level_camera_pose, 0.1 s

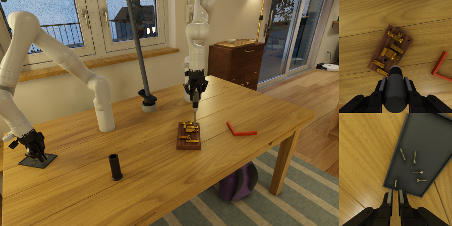R -620 637 774, 22 98 -1, -10 3 99, 10. L 120 442 982, 0 100 -2, 90 1 43, 31. Camera 687, -1 48 88, 100 3 0
R345659444522598499490503599010 L530610496500600498590501543031

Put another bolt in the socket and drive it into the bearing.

R345659444522598499490503599009 L530610496500600498590501543000
